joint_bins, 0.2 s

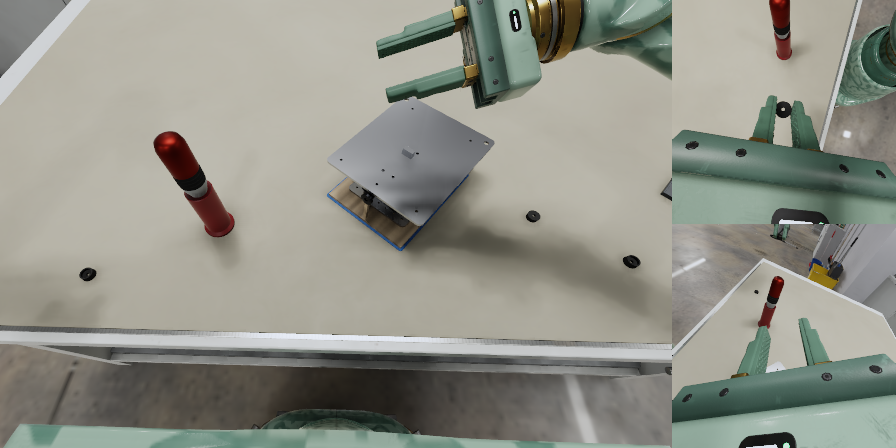R joints 87 49 -65 107 -61 59 -104, 501 -48 251, -9 95 -29, 81 24 53, 36. L joints 94 97 -57 117 159 -105 -30, 403 372 248, 17 -50 -85, -98 -6 -16, 19. Torso joints 189. Base. Camera 203 2 445, 51 1 -86, 3 -100 0

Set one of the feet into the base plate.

118 125 132 124 137 123 124 84 129 109 132 133 132 141 95 32 128 128 128 128
